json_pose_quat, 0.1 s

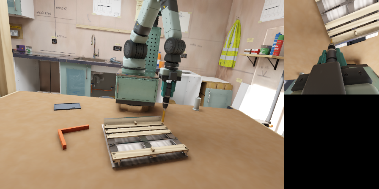R 299 140 956, 1 -1 -100, 13 -99 1, 31. Camera 1062 -43 1160, -96 8 -27, 5 99 11
{"arm": {"position": [0.299, 0.140, 0.956], "rotation": [0.003, 0.998, 0.066, 0.003], "gripper": 0.031}}

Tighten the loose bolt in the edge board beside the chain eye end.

{"arm": {"gripper": 0.000}}
